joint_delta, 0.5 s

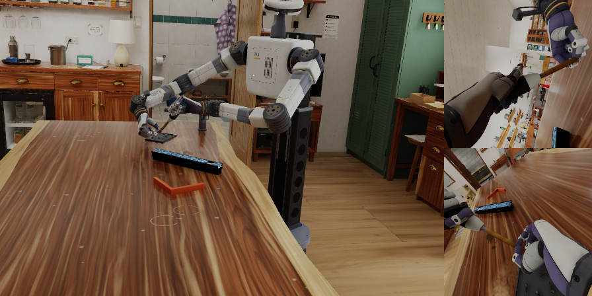R joints 43 42 -51 63 121 -65 -9, 569 -199 45, -46 74 -49, 88 43 -18, 0, tips 17 41 105, 19 53 107, 7 45 63, -10 43 56, -22 42 51. L joints 51 14 -86 100 -40 -66 48, 593 -84 155, 90 14 -41, -38 70 -60, 0, tips 65 -96 78, 21 -37 86, 6 -33 77, -11 -30 68, -27 -31 64. Torso joints 663. Base. Camera 1687 1488 574, -64 -72 -28, -76 65 5

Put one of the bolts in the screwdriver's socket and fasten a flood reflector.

R396555551631530689469500t501505497i501495496m500500500r500500500l500500500 L483463540504570407455500t500501502i501501495m500498494r500498496l500498498
